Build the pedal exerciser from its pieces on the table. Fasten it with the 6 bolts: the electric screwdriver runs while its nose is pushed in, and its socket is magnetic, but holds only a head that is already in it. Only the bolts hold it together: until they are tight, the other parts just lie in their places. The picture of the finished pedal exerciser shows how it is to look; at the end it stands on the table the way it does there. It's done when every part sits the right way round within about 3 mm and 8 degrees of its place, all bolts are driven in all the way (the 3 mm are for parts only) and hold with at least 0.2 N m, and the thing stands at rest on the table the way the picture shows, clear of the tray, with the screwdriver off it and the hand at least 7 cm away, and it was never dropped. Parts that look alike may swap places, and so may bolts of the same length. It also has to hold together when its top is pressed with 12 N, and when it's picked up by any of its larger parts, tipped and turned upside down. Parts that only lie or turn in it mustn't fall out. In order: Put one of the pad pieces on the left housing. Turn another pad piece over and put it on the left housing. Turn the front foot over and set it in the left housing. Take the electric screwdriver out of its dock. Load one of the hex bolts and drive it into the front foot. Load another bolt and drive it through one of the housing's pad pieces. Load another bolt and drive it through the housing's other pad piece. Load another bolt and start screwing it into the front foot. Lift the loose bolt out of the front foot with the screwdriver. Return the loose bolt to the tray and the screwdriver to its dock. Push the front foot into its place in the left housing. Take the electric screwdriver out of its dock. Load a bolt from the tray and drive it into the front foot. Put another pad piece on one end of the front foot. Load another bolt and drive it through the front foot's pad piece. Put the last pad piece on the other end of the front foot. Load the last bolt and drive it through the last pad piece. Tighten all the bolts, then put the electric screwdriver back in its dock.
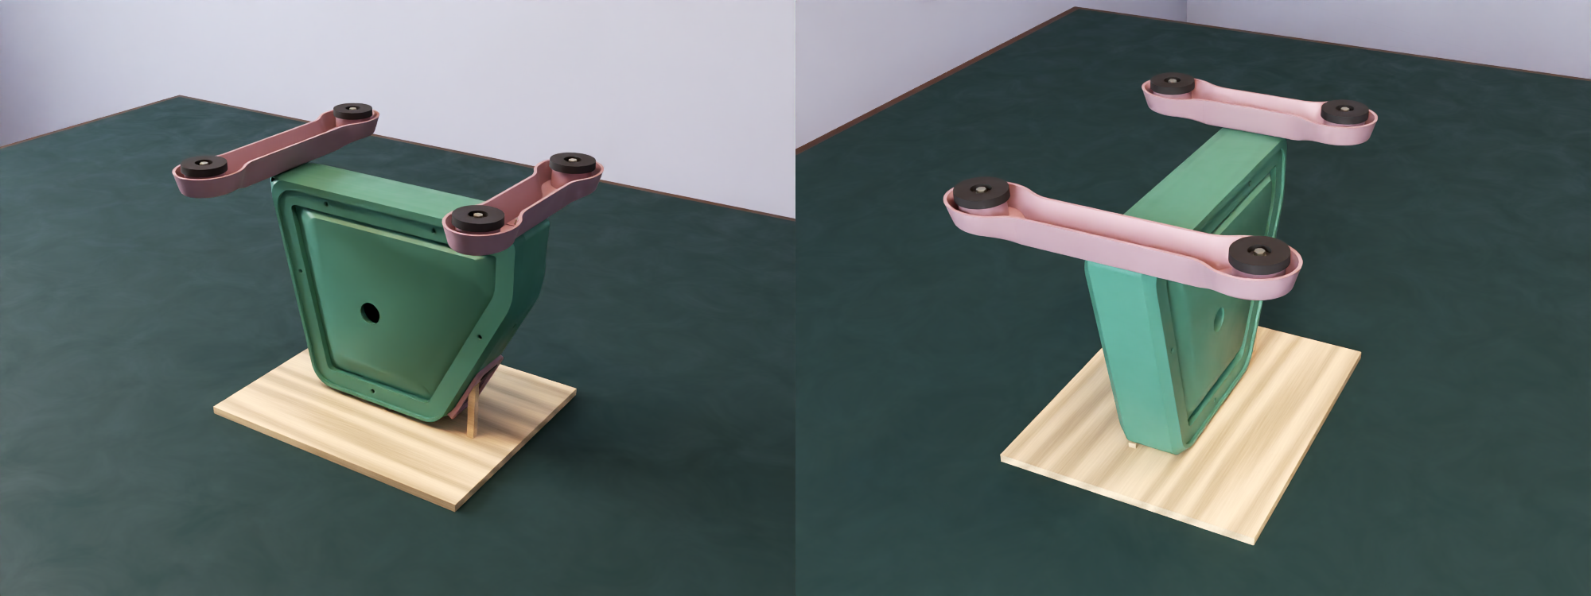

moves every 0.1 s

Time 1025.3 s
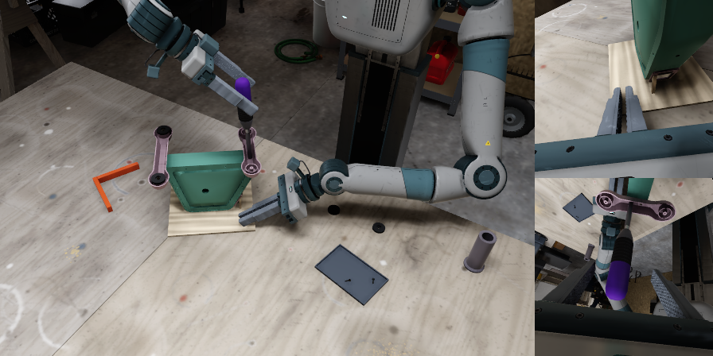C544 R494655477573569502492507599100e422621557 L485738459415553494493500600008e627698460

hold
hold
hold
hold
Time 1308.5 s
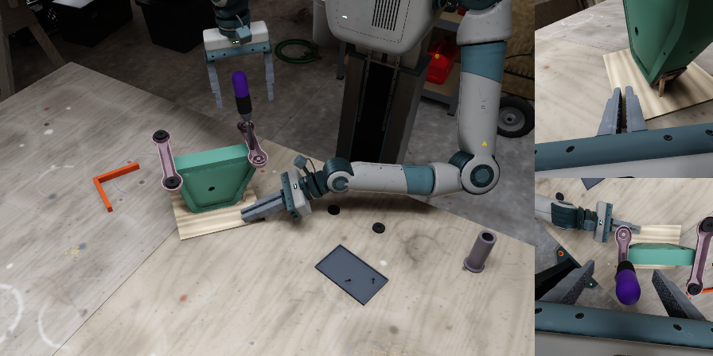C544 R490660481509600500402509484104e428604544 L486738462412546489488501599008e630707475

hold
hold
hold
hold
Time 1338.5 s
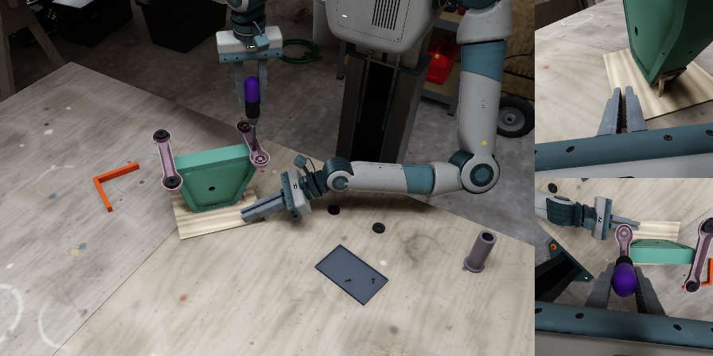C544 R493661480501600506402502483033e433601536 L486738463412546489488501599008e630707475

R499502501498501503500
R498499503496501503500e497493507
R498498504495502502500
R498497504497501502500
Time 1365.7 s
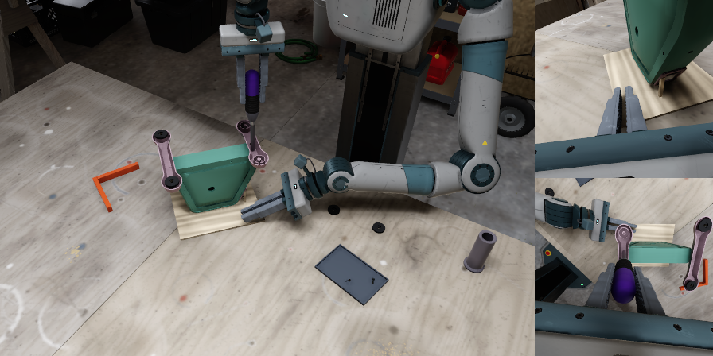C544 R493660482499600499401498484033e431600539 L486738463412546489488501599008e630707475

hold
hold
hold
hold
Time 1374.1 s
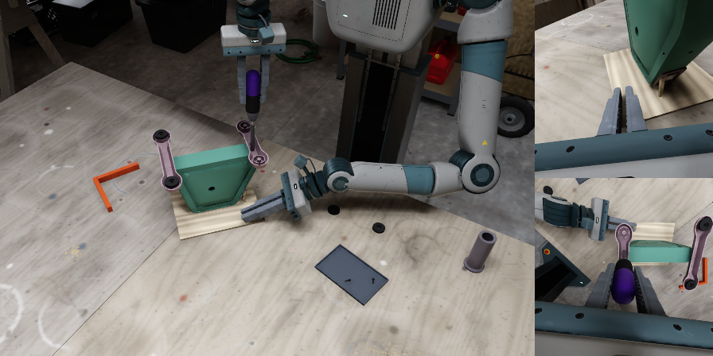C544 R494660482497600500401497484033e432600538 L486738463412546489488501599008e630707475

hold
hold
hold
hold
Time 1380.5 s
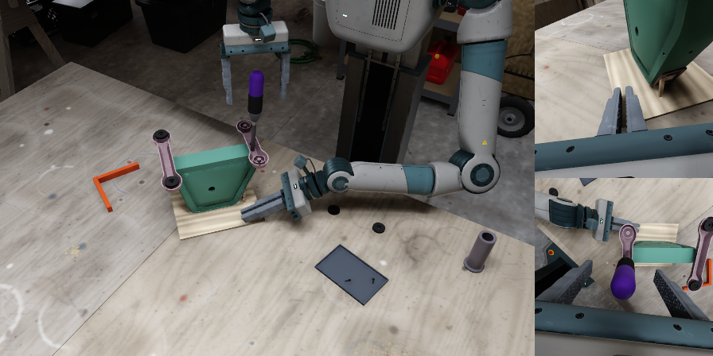C544 R496660483500600500401500484110e432600538 L486738463412546489488501599008e630707475

hold
hold
hold
hold
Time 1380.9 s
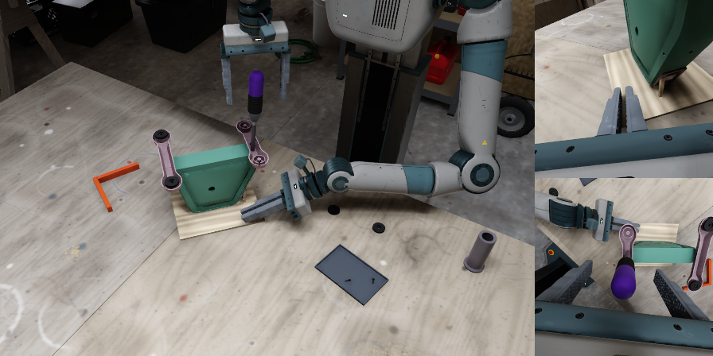C544 R495660483500600500401500484110e432600538 L486738463412546489488501599008e630707475

hold
hold
hold
hold
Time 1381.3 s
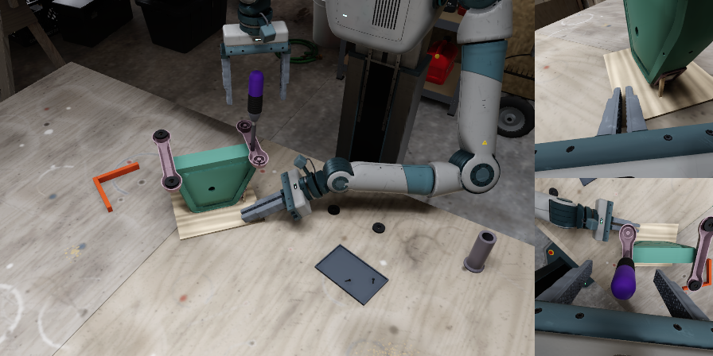C544 R495660483500600500401500484110e432600538 L486738463412546489488501599008e630707475

hold
hold
hold
hold
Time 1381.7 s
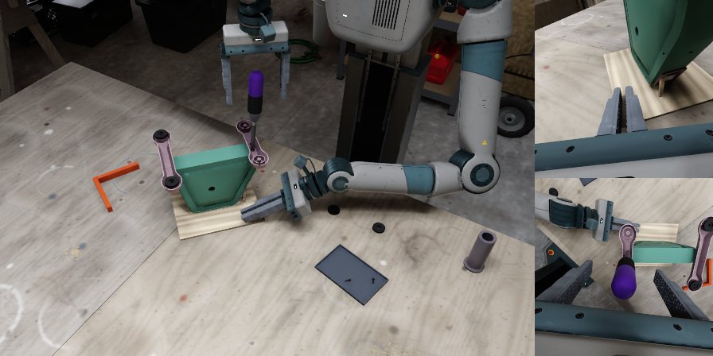C544 R495660483500600500401500484110e432600538 L486738463412546489488501599008e630707475

hold
hold
hold
hold
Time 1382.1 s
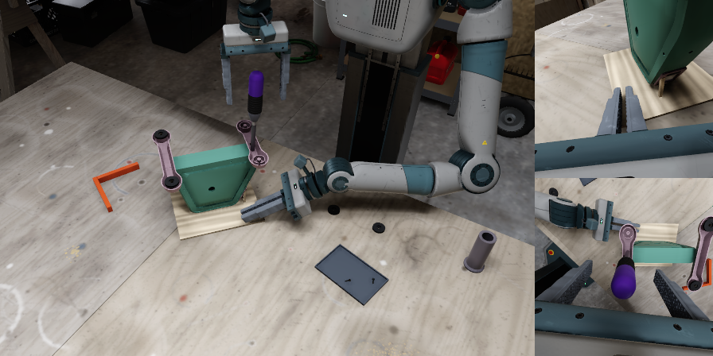C544 R495660483500600500401500484110e432600538 L486738463412546489488501599008e630707475

hold
hold
hold
hold
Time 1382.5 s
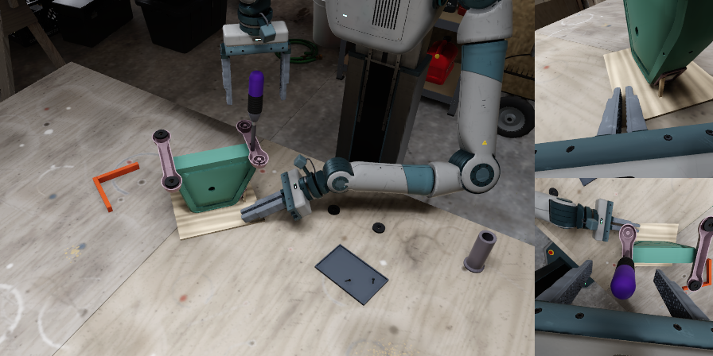C544 R495660483500600500401500484110e432600538 L486738463412546489488501599008e630707475

hold
hold
hold
hold
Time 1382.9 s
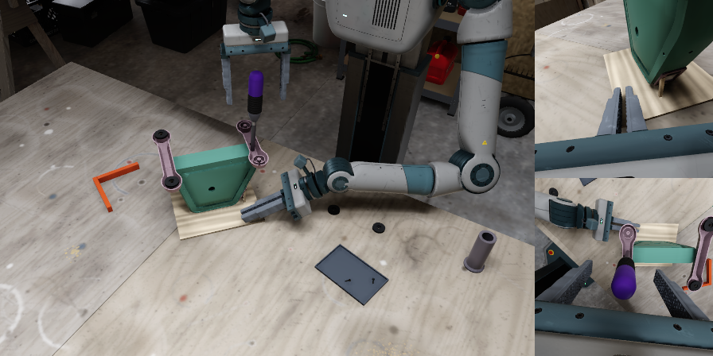C544 R495660483500600500401500484110e432600538 L486738463412546489488501599008e630707475

hold
hold
hold
hold
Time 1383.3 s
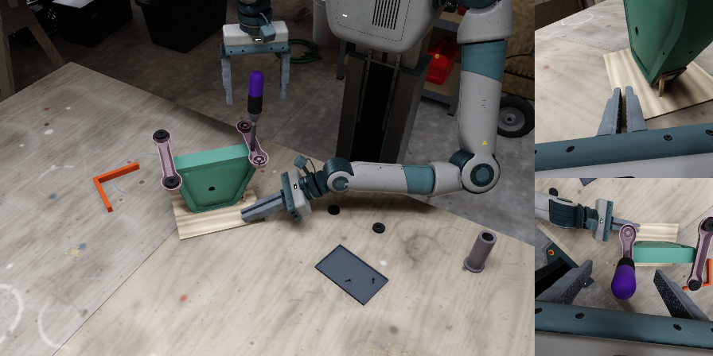C544 R495660483500600500401500484110e432600538 L486738463412546489488501599008e630707475

hold
hold
hold
hold
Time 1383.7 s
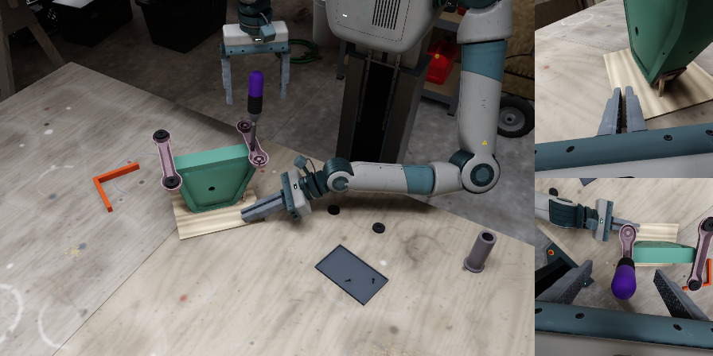C544 R495660483500600500401500484110e432600538 L486738463412546489488501599008e630707475

hold
hold
hold
hold
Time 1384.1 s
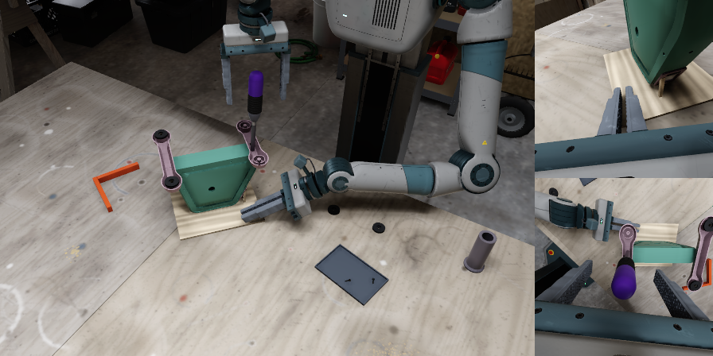C544 R495660483500600500401500484110e432600538 L486738463412546489488501599008e630707475

hold
hold
hold
hold
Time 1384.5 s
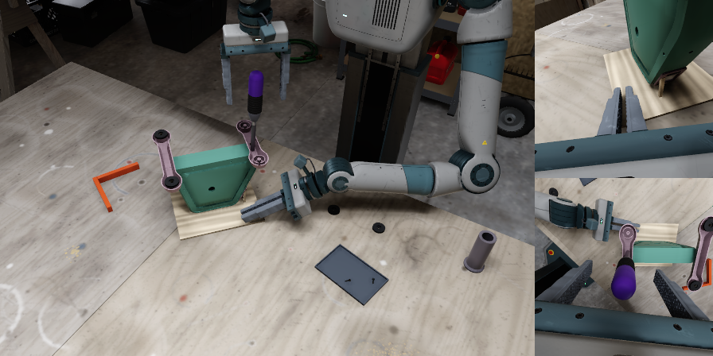C544 R495660483500600500401500484110e432600538 L486738463412546489488501599008e630707475

hold
hold
hold
hold
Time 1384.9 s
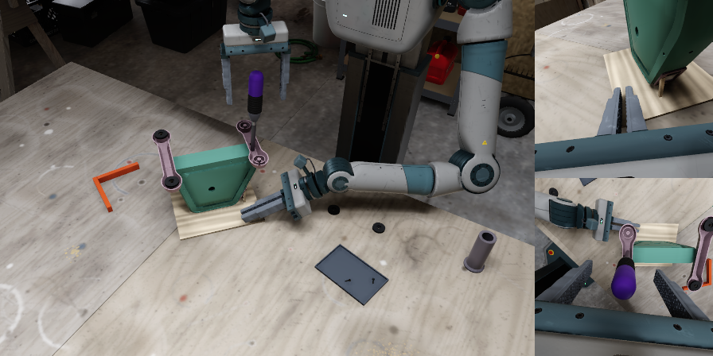C544 R495660483500600500401500484110e432600538 L486738463412546489488501599008e630707475

hold
hold
hold
hold
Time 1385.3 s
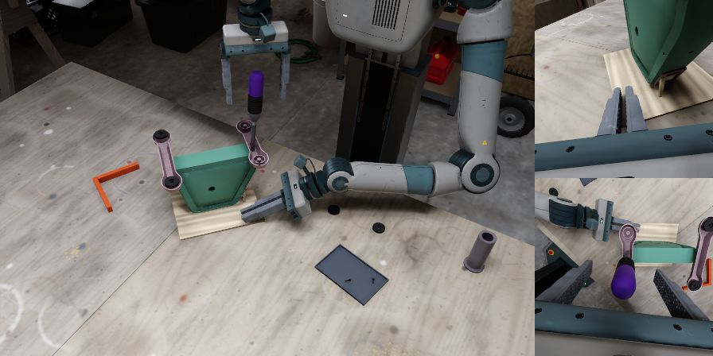C544 R495660483500600500401500484110e432600538 L486738463412546489488501599008e630707475

hold
hold
hold
hold
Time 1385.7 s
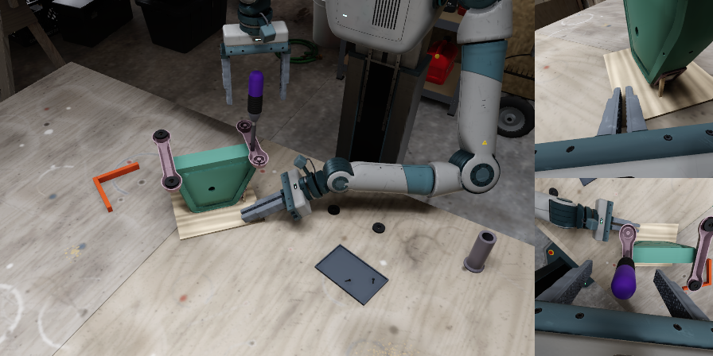C544 R495660483500600500401500484110e432600538 L486738463412546489488501599008e630707475

hold
hold
hold
hold
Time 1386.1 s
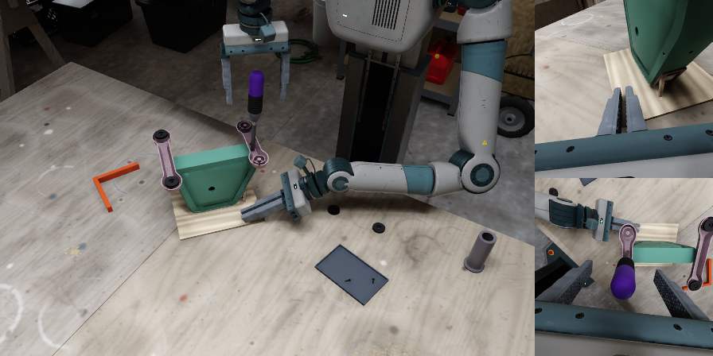C544 R495660483500600500401500484110e432600538 L486738463412546489488501599008e630707475

hold
hold
hold
hold
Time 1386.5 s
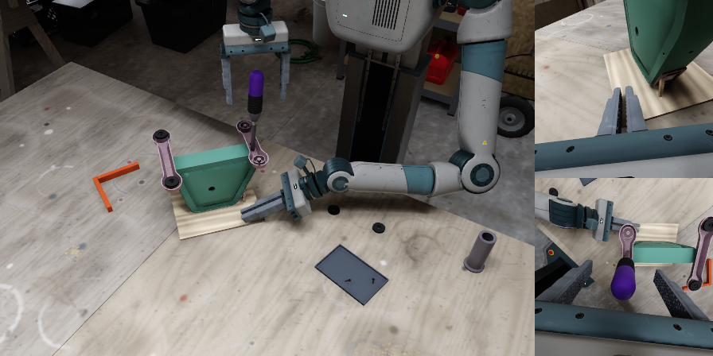C544 R495660483500600500401500484110e432600538 L486738463412546489488501599008e630707475

hold
hold
hold
hold
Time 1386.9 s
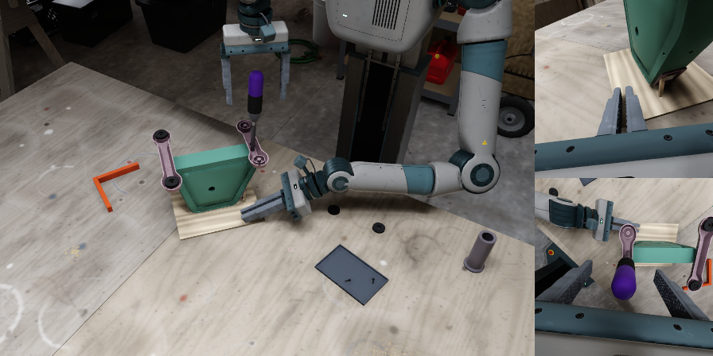C544 R495660483500600500401500484110e432600538 L486738463412546489488501599008e630707475

hold
hold
hold
hold
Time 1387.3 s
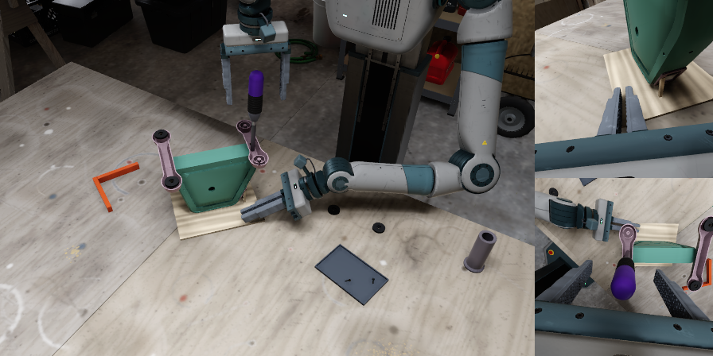C544 R495660483500600500401500484110e432600538 L486738463412546489488501599008e630707475

hold
hold
hold
hold
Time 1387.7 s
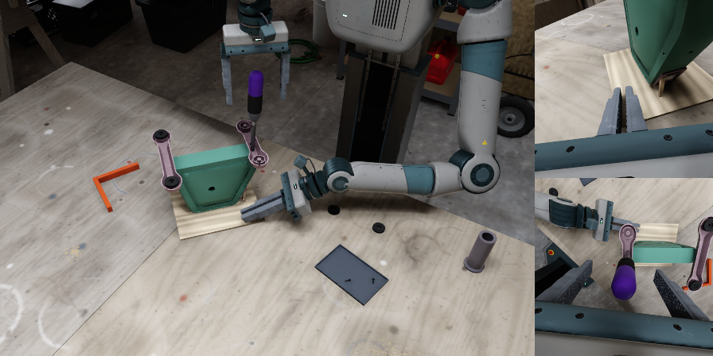C544 R495660483500600500401500484110e432600538 L486738463412546489488501599008e630707475

hold
hold
hold
hold
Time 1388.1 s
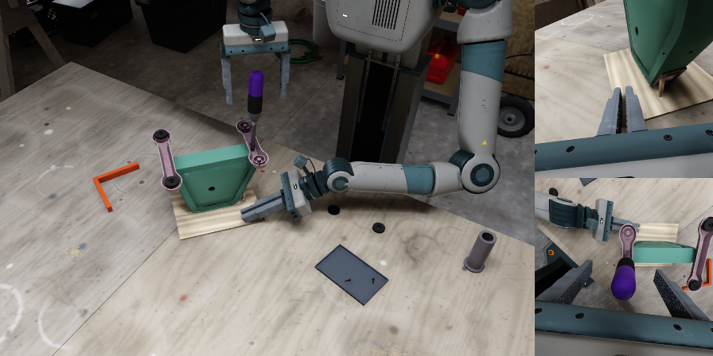C544 R495660483500600500401500484110e432600538 L486738463412546489488501599008e630707475

hold
hold
hold
hold
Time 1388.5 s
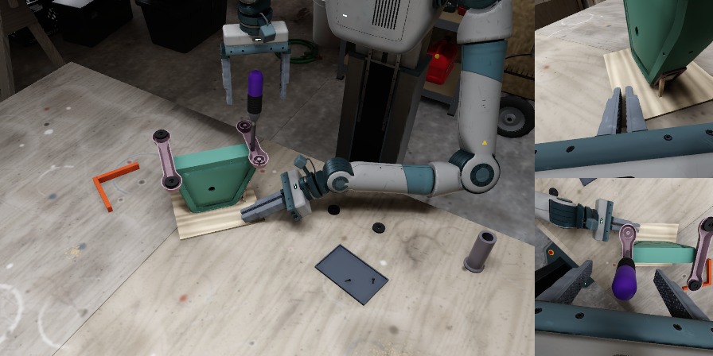C544 R495660483500600500401500484110e432600538 L486738463412546489488501599008e630707475

hold
hold
hold
hold
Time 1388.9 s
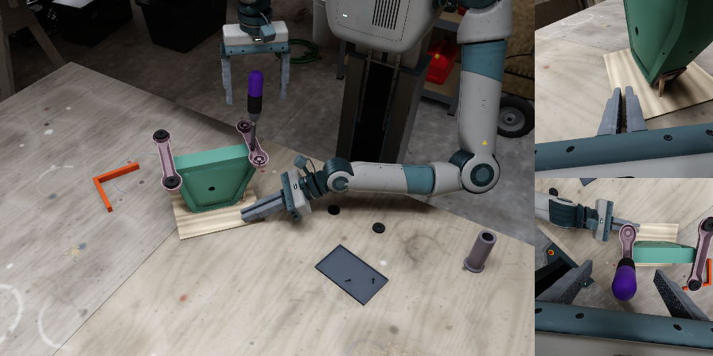C544 R495660483500600500401500484110e432600538 L486738463412546489488501599008e630707475

hold
hold
hold
hold
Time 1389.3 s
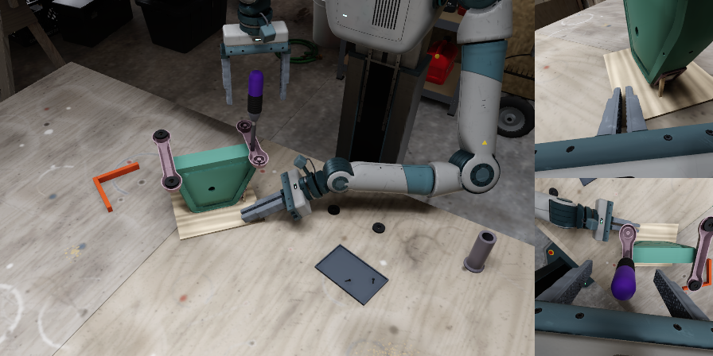C544 R495660483500600500401500484110e432600538 L486738463412546489488501599008e630707475

hold
hold
hold
hold
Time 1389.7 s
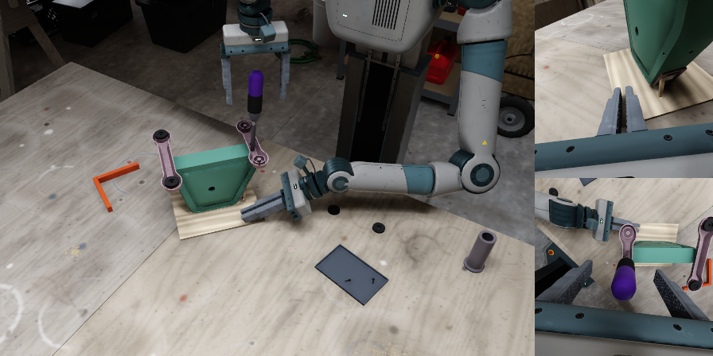C544 R495660483500600500401500484110e432600538 L486738463412546489488501599008e630707475

hold
hold
hold
hold
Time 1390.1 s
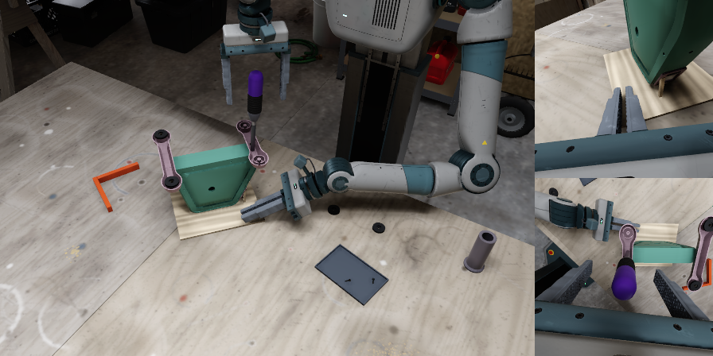C544 R495660483500600500401500484110e432600538 L486738463412546489488501599008e630707475

R499500500500501500490e501495500
R499500500500505501500
R498500500500512501500
R498501500499521501500
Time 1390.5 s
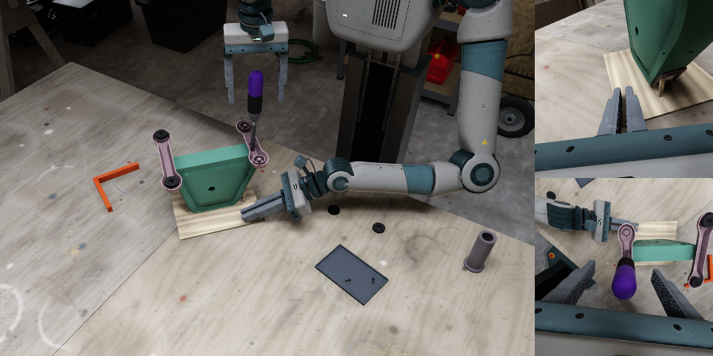C544 R495660483499600500400499491100e432598538 L486738463412546489488501599008e630707475

R498501500499530502500
R498500500498537502500
R498500500498541502500
R498500499498540502500e502491500
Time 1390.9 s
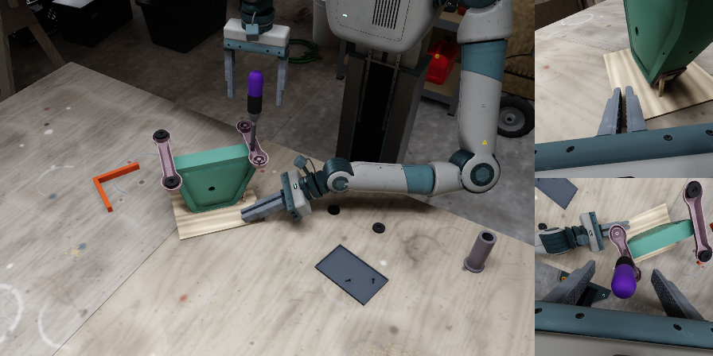C544 R495660483496600498404497529100e432597538 L486738463412546489488501599008e630707475

R498500499498535502500
R498500499498527501500
R498500499499518501500
R498500499499509500500
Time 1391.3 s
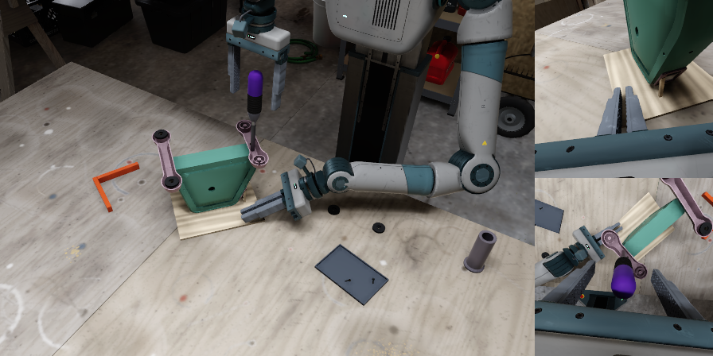C544 R495660483494600498417496556100e433595538 L486738463412546489488501599008e630707475

hold
hold
hold
hold
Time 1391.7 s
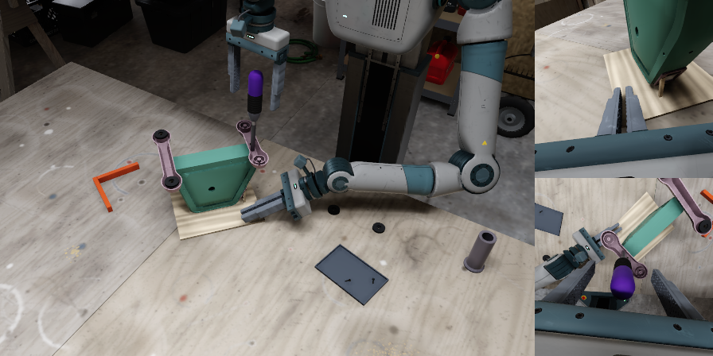C544 R495660483494600498418497557100e433595538 L486738463412546489488501599008e630707475

hold
hold
hold
hold
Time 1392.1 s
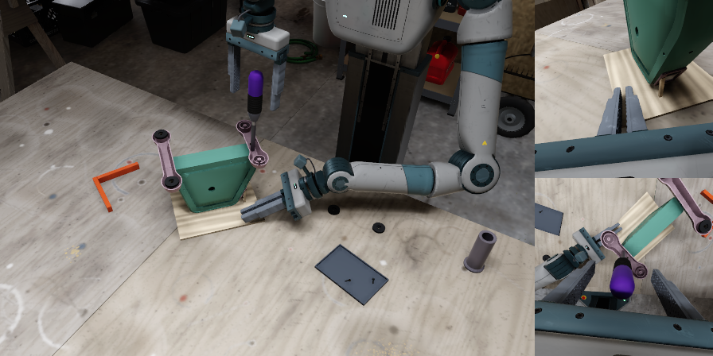C544 R495660483494600498418497557100e433595538 L486738463412546489488501599008e630707475

hold
hold
hold
hold
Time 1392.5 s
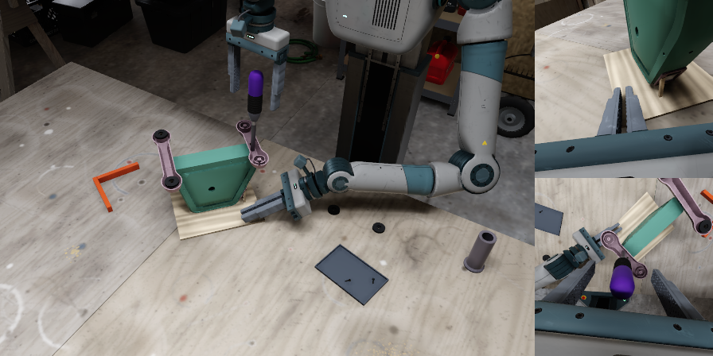C544 R495660483494600498418497557100e433595538 L486738463412546489488501599008e630707475

hold
hold
hold
hold
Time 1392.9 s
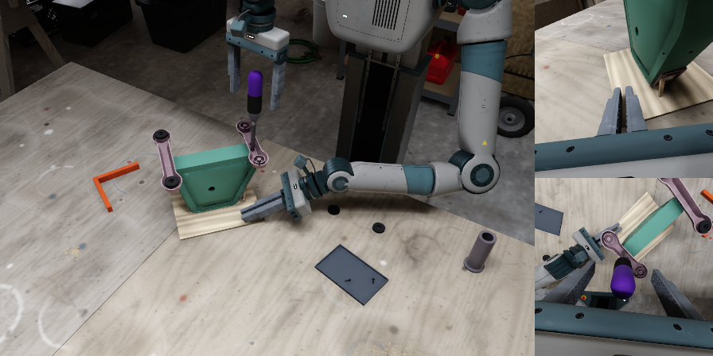C544 R495660483494600498418497557100e433595538 L486738463412546489488501599008e630707475

hold
hold
hold
hold
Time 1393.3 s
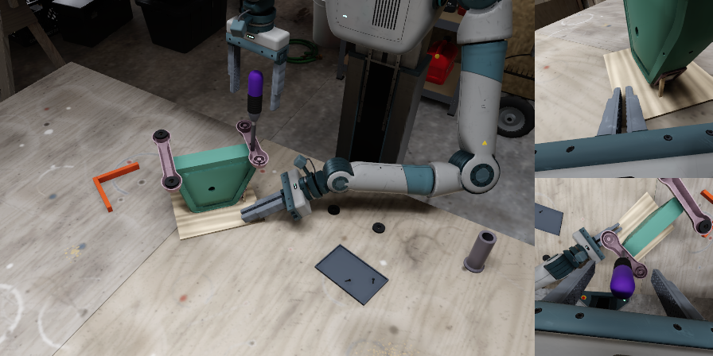C544 R495660483494600498418497557100e433595538 L486738463412546489488501599008e630707475

hold
hold
hold
hold
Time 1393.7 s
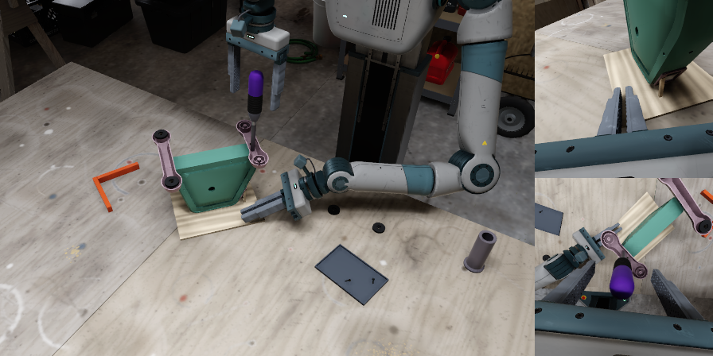C544 R495660483494600498418497557100e433595538 L486738463412546489488501599008e630707475

hold
hold
hold
hold
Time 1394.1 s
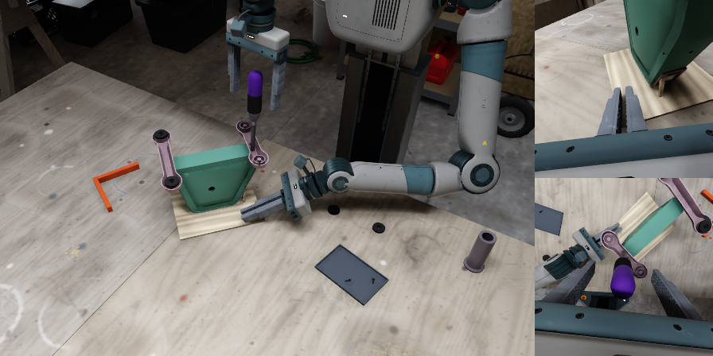C544 R495660483494600498418497557100e433595538 L486738463412546489488501599008e630707475

hold
hold
hold
hold
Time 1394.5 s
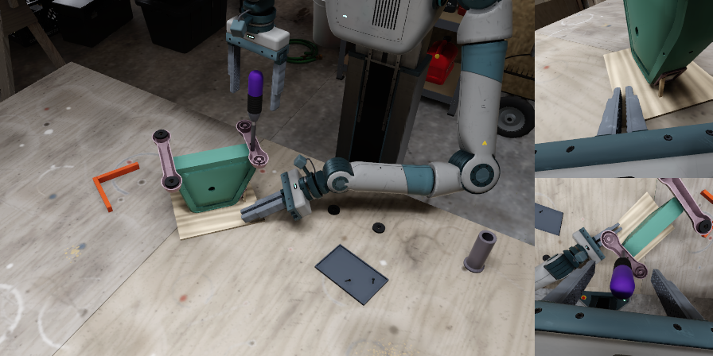C544 R495660483494600498418497557100e433595538 L486738463412546489488501599008e630707475

hold
hold
hold
hold
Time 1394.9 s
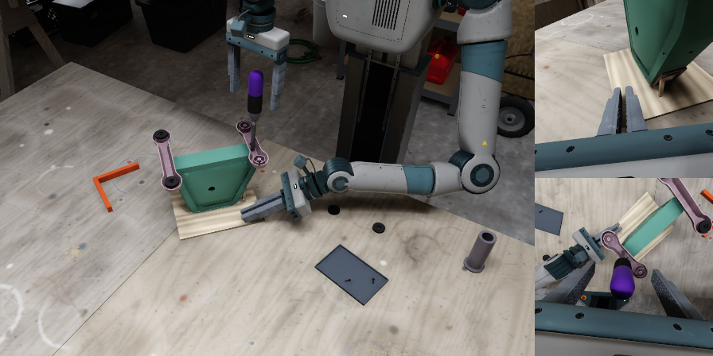C544 R495660483494600498418497557100e433595538 L486738463412546489488501599008e630707475

hold
R499501500500500500462
R500501500
hold
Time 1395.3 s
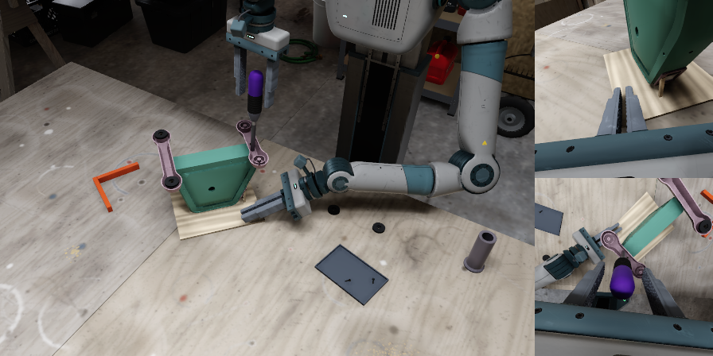C544 R495660483494600498418497557062e433595538 L486738463412546489488501599008e630707475

R501501499
R501501499
R501501499
hold
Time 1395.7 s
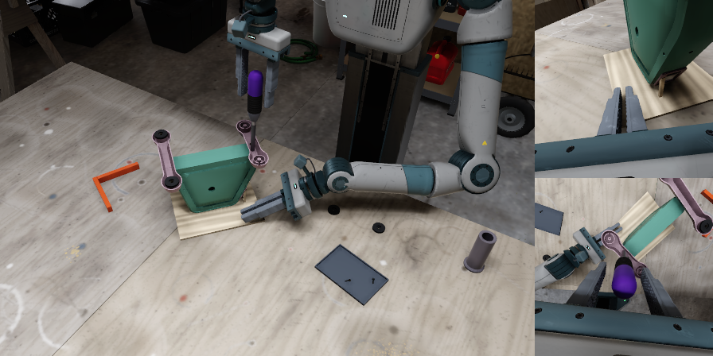C544 R495660483494600498418497557062e433595538 L486738463412546489488501599008e630707475

R500501500500500500460
R499501500500500500460
R499500500500500500460
R499500500500501500490
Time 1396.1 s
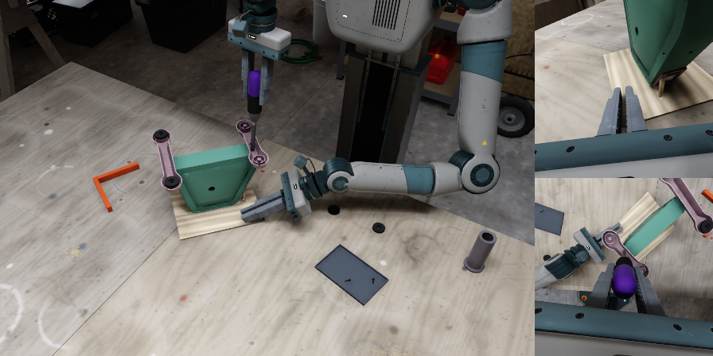C544 R495660483494600497418497557033e433595538 L486738462412546489488501599008e630707475

R499500500500500500490
R499500499500500500490
hold
hold
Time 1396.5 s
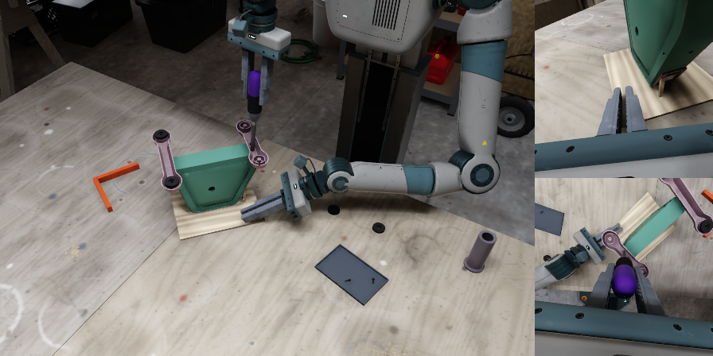C544 R495660483494600497418497557033e433595538 L486738462412546489488501599008e630707475

hold
R499500500
hold
hold
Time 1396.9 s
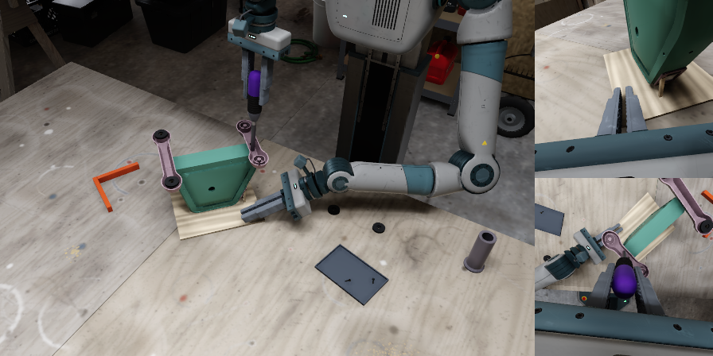C544 R495660483494600497418497557033e433595538 L486738462412546489488501599008e630707475

hold
hold
hold
hold
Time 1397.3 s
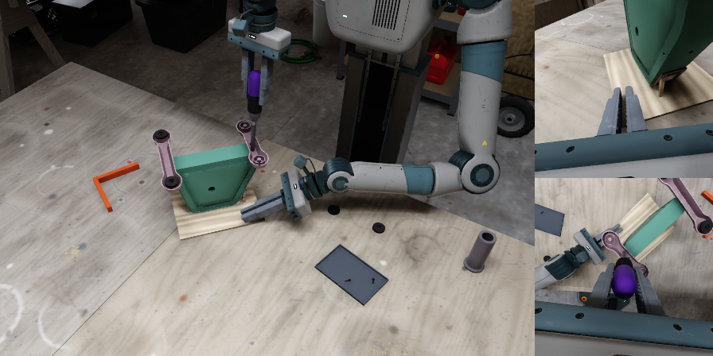C544 R495660483494600496418497557033e433595538 L486738462412546489488501599008e630707475

R499501500501500499500
R497501501500500498500
R495501501499500496500
R493501502
